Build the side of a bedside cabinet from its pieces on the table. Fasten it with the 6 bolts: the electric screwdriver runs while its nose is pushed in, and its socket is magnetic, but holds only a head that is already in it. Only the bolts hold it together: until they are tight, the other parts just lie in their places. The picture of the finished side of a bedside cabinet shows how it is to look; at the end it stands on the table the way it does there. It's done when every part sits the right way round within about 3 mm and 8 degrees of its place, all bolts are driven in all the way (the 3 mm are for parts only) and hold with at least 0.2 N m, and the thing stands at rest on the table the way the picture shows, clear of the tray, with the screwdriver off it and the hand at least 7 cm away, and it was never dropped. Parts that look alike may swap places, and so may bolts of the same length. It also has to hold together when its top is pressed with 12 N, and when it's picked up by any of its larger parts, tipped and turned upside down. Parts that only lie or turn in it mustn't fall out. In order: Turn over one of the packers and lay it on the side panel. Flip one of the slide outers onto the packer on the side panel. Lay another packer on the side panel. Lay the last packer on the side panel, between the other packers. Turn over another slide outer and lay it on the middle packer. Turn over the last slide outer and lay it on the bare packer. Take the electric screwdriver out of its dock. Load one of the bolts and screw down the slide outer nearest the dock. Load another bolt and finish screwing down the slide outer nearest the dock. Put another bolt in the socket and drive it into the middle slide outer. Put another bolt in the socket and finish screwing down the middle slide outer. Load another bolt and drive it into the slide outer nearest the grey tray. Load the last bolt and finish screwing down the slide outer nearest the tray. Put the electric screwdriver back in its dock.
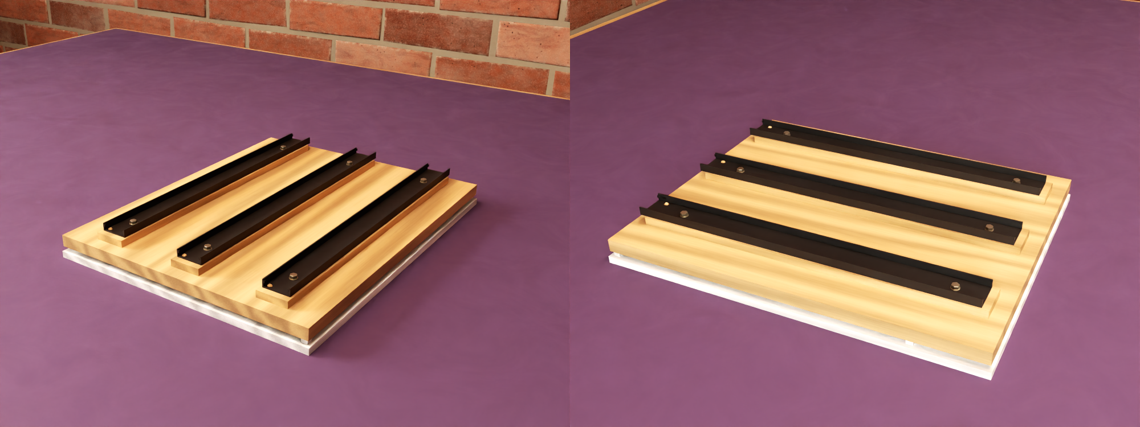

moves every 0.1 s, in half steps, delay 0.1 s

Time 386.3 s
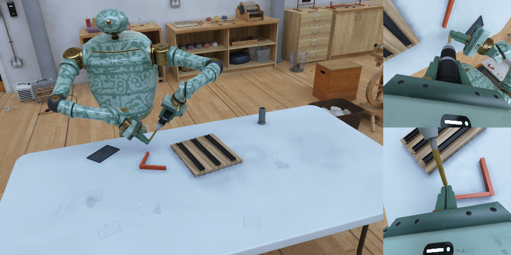C527 R435706607571570494491500400001e326651622 L458673609445578530418443497037e523625655

R501498502 L500500503
L500500503496508501500
L498498504481526501500
L497496502477532502500
L498498501478532503500
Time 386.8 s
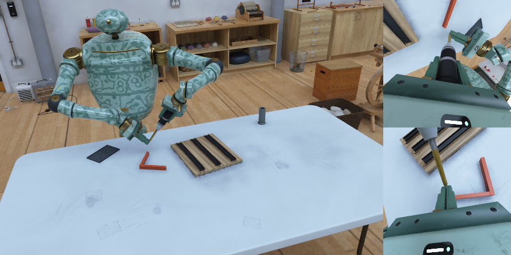C527 R435706607571570494491500400001e326651622 L458673610445578529418443498037e524625656

L499500498478532503500
L499500498478532503500
L500502497478532503500
L502502499478532503500
L501500502477532502500
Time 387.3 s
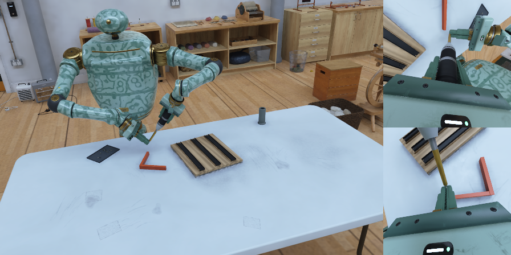C527 R435706607571570494491500400001e326651622 L458674609453583529423445533037e523625654

L500498503477532502500
L501500502477532502500
L500500500478532503500
L500500500478532503500
L500500500478532503500
